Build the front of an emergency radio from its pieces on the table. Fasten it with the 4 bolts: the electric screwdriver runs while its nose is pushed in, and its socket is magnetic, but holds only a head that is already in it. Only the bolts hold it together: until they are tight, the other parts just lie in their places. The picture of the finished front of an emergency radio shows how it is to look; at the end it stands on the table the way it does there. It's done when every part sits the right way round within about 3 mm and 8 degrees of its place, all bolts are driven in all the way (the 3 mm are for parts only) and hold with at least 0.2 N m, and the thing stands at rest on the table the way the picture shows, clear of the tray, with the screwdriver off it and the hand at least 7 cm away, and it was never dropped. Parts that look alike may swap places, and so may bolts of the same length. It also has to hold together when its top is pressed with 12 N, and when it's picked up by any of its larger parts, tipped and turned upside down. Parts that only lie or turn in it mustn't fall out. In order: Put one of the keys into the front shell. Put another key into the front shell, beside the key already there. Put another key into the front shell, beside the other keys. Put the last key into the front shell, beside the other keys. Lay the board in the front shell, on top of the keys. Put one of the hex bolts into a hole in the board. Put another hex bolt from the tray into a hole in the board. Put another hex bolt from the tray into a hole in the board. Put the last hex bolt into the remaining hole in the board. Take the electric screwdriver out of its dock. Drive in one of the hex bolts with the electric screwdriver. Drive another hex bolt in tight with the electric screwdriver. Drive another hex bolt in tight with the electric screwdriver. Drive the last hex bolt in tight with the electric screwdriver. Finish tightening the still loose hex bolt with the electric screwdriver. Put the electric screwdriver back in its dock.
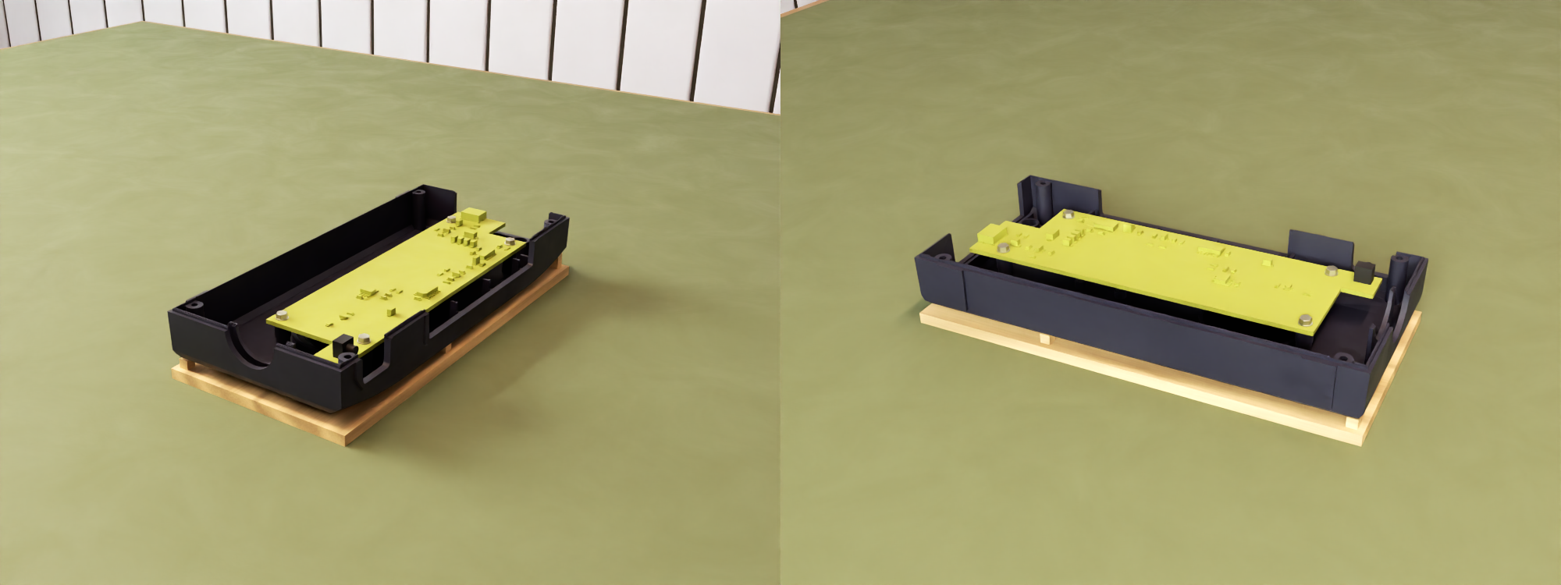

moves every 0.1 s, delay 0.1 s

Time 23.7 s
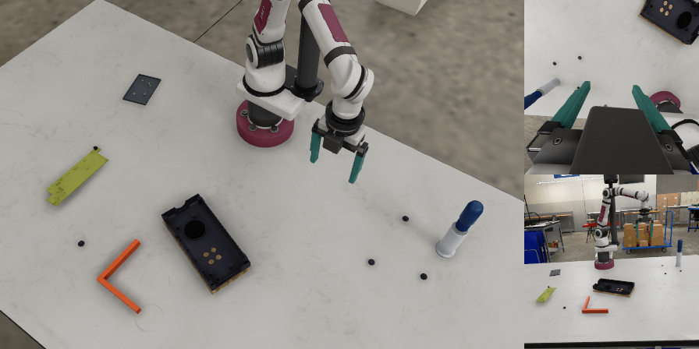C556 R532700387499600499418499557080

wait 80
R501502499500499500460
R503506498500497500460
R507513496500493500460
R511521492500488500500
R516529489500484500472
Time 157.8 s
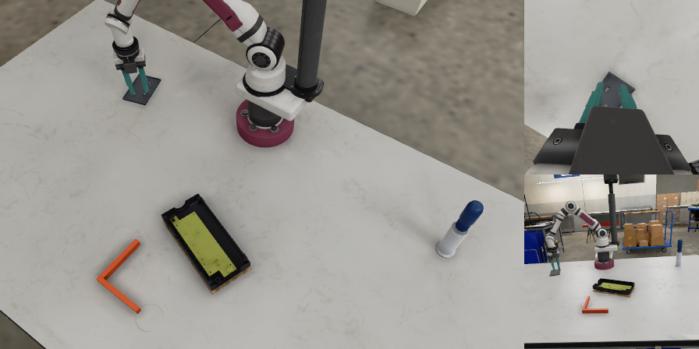C556 R404758498500600497402499483030

R499500500
hold
hold
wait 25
R500496500
R500491499500500500488
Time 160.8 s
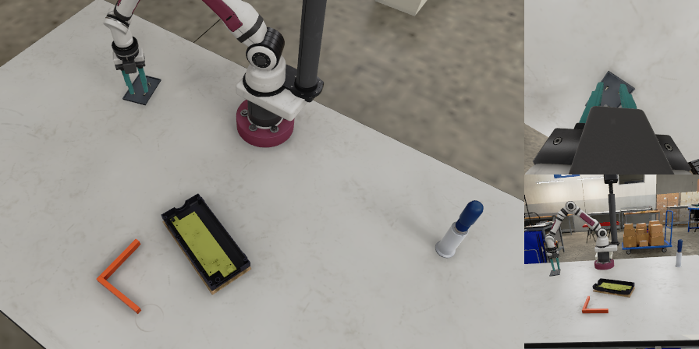C556 R404758498500600497402500483030

R499488501500502500500
R499488504499504500500
R499494510498509500500
R499502517497516500500
R498507525496522501500
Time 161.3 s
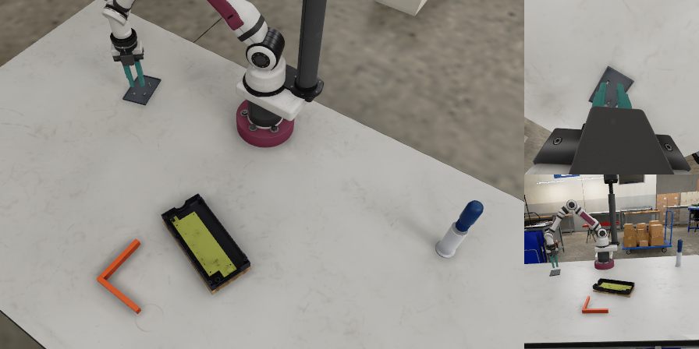C556 R403754501500600495400499493018

R497508531495528501500
R497509532495529501500
R498509529495527501500
R499508523496522501500
R499507516498515501500
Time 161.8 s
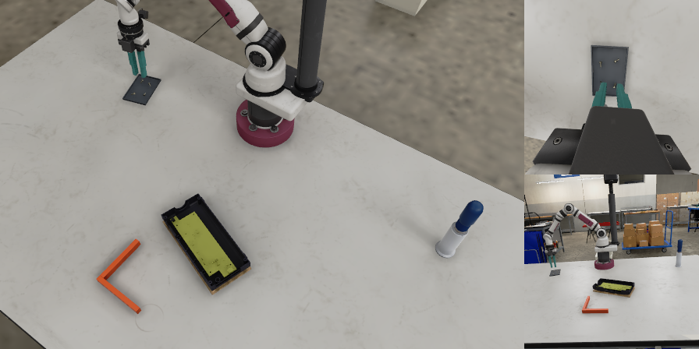C556 R400758518493599486410500544018

R499508509499508500500
R499511503
R500510501
hold
hold
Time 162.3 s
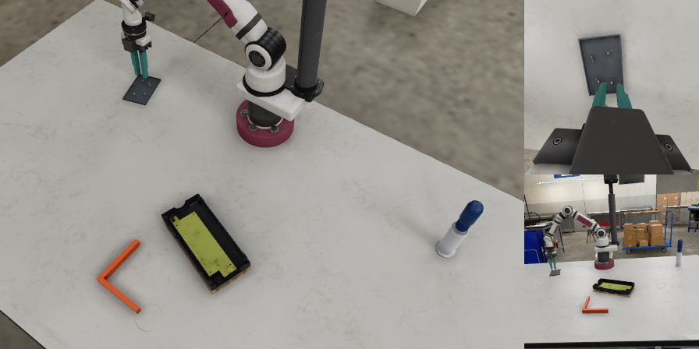C556 R400762521493599486413501550018

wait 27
R500501500500500500493
R500503501500497500500
R500504501500495500500
R500505501500496500500
R500506500
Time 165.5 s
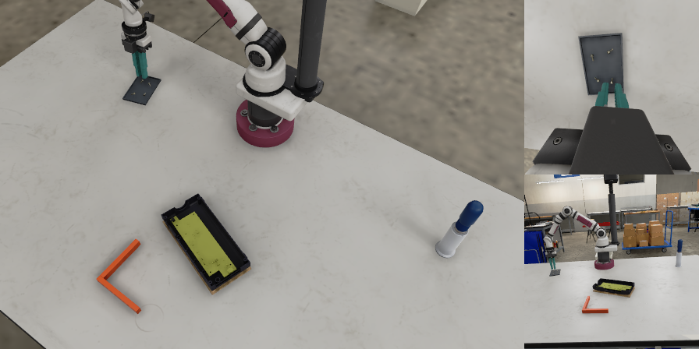C556 R400763521493599486412501547011

R500505500
R500504500
R500505500
R500505500
R500503500
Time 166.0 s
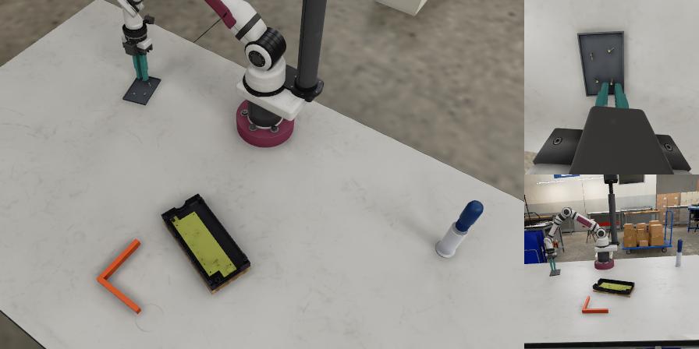C556 R400766521493599485411501545011

R500502500
R500502500
R500502500
R500502500
R500503500
R500504500
R500500500
hold
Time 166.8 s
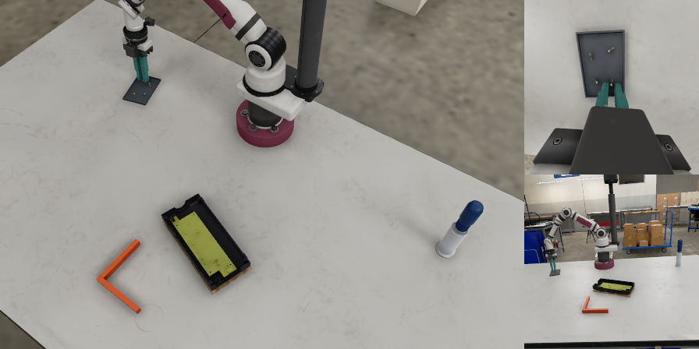C556 R400767521493599486411500545011

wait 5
R500501500
R500501500500500500489
R500502500
hold
hold
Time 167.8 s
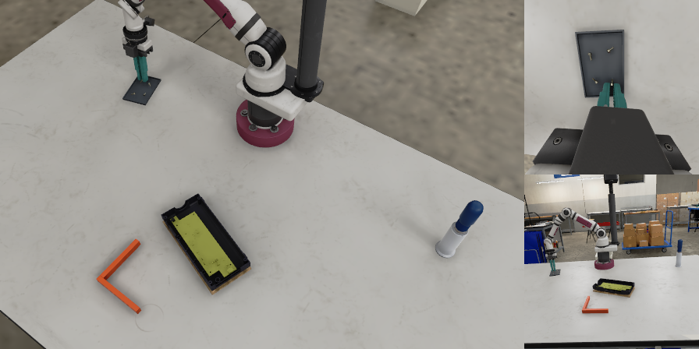C556 R400767521493599486411500545006

hold
hold
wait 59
R501498499
R502492499
R504487495501497498500
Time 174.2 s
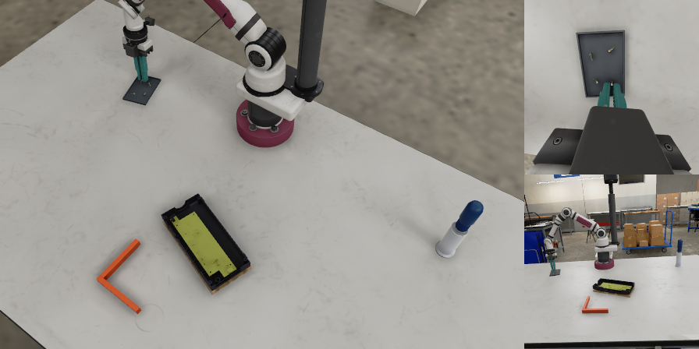C556 R400767521493599486411500545006

R508487487503493495500
R515489475506488492500
R522493464508482489500
R526495457509478487500
R527495455511476486500
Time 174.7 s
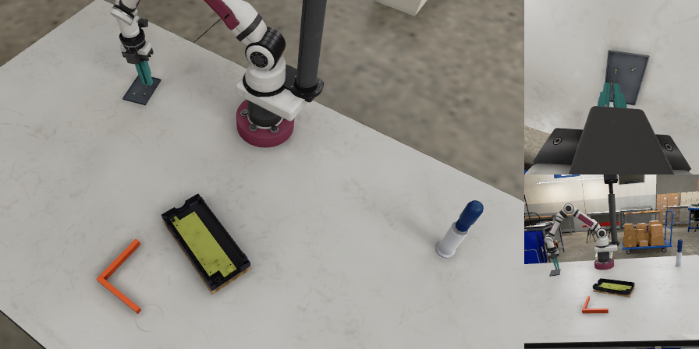C556 R408761508508600496404508525006

R527494456513476487500
R526493456514476490500
R525493456515475492500
R524494456515475495500
R524494455515476497500
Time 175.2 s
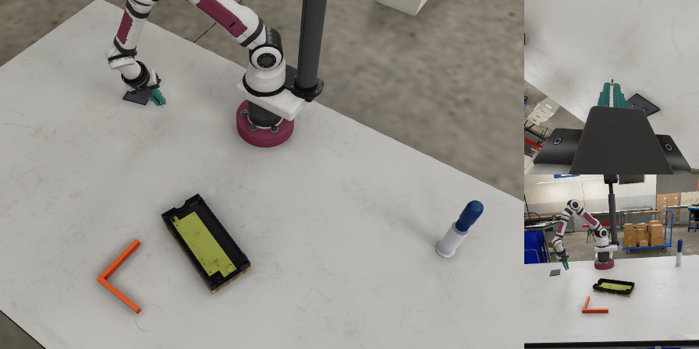C556 R425758482518592534405525481006

R524494455514476500500
R522494455513475502500
R521494455513475504500
R520496455512475505500
R520497455509475506500
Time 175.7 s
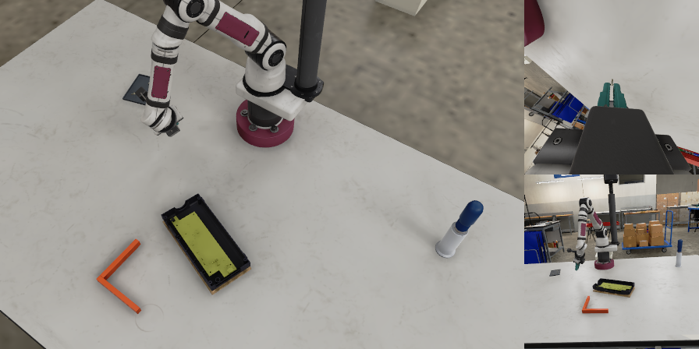C556 R436756460493581559418529450006

R519498455507475507500
R518498455506475508500
R516498455505475509500
R516498456503475509500
R516499455502475509500
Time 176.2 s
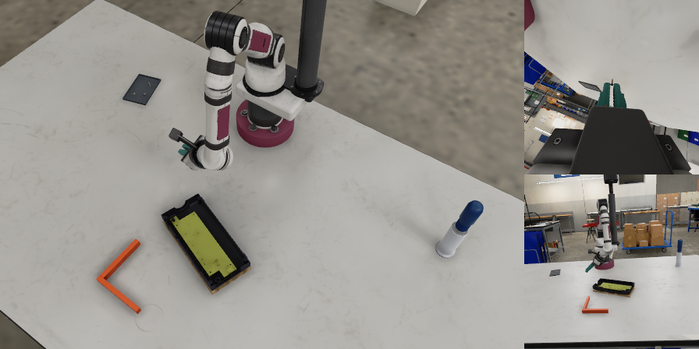C556 R447755438453568556445526421006

R515500454500476509500
R516500453499476508500
R517501455498476507500
R518501454497475507500
R518500453496475506500
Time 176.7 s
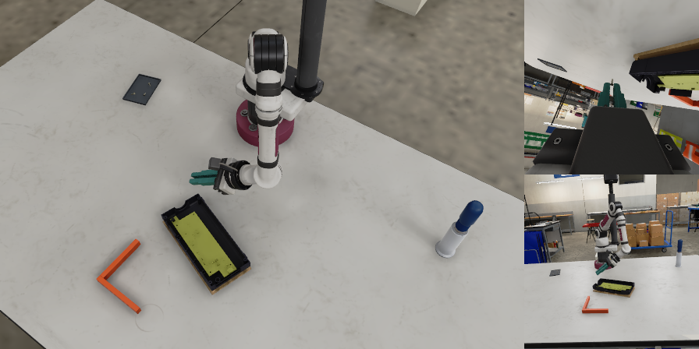C556 R457755412421557523485519403006

R518500453495475505500
R518501454495476504500
R519501456494476503500
R519502457494475502500
R520502457494475501500
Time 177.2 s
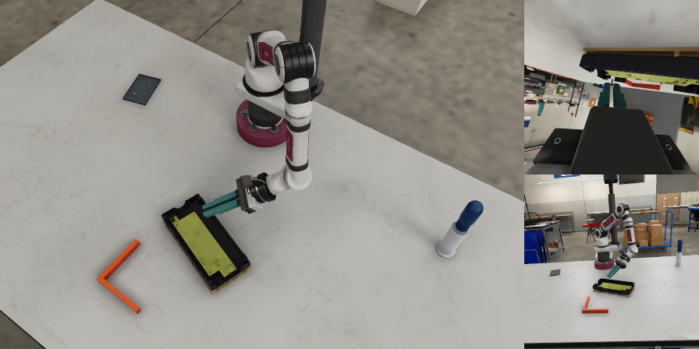C556 R466755392415551486523511403006

R521502457493476500500
R522503458493476500500
R521503459493476501500
R519502464493479501500
R515502472494483501500
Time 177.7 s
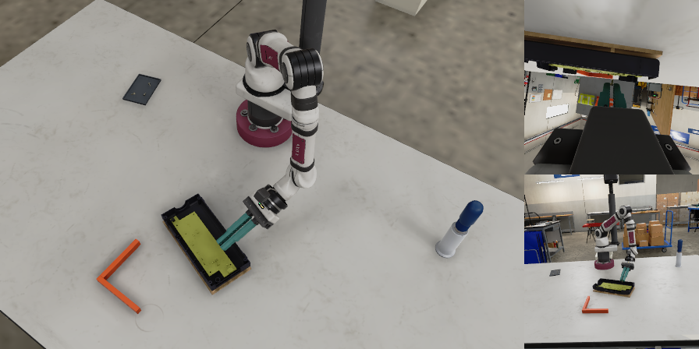C556 R477757369431545444563501423006

R510505482495488501500
R505510491
R501509497499497500500
hold
R500501500
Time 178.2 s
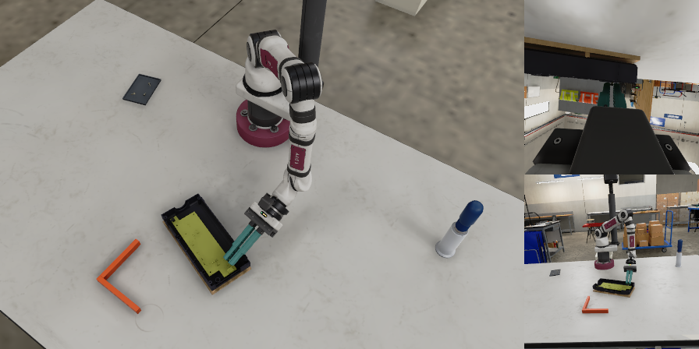C556 R480760364438542434572498431006

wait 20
R500501500
R501502499500500501500
R502502499
hold
hold
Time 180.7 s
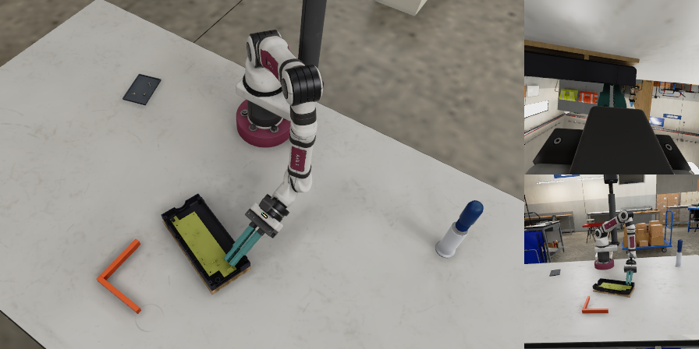C556 R480761364437541434572499431006

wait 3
R500501500500500501500
R500503500
R500503500500500501500
hold
hold
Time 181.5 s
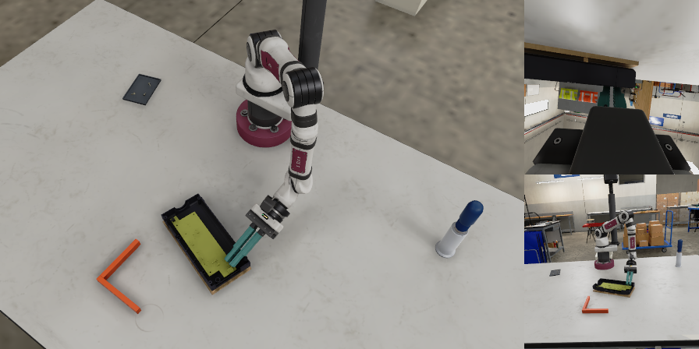C556 R480762364437540434572500431006

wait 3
R500502500500500501500
R500504500499499502500
R500504500
hold
hold
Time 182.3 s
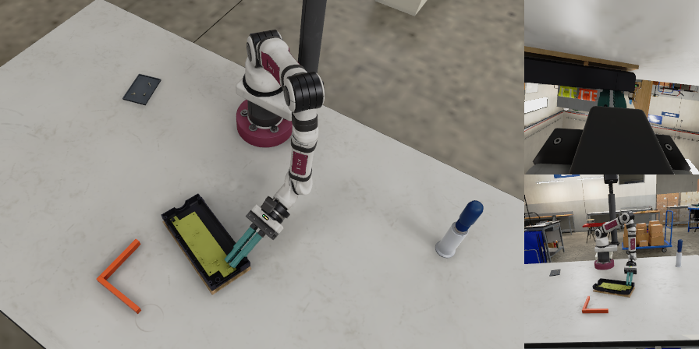C556 R480763364436538433573500431006

hold
hold
hold
R500501500
R500501500501500500514
R500501500501500500505
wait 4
